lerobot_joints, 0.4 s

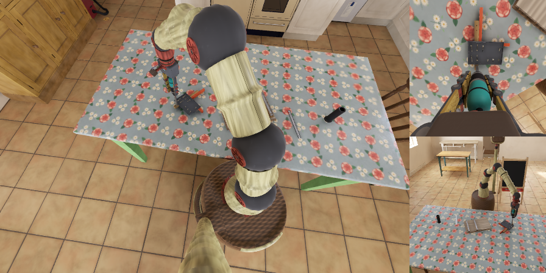R joints -13 23 22 81 3 56 73, 641 152 933, -3 4 -100, -88 -47 1, 34. Torso joints 155. Base. Camera 35 175 1622, 38 -13 -91, -31 -95 0
{"j1.pos": -12.7, "j2.pos": 22.6, "j3.pos": 21.9, "j4.pos": 81.4, "j5.pos": 3.2, "j6.pos": 55.5, "j7.pos": 73.2, "grip.pos": 26, "t1.pos": 154.5, "forward.pos": 0.0, "left.pos": 0.0, "turn_left.pos": 0.0}

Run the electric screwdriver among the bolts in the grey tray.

{"j1.pos": -12.3, "j2.pos": 22.7, "j3.pos": 21.7, "j4.pos": 81.2, "j5.pos": 3.2, "j6.pos": 55.8, "j7.pos": 72.8, "grip.pos": 0, "t1.pos": 154.6, "forward.pos": -0.1, "left.pos": -0.1, "turn_left.pos": 0.0}
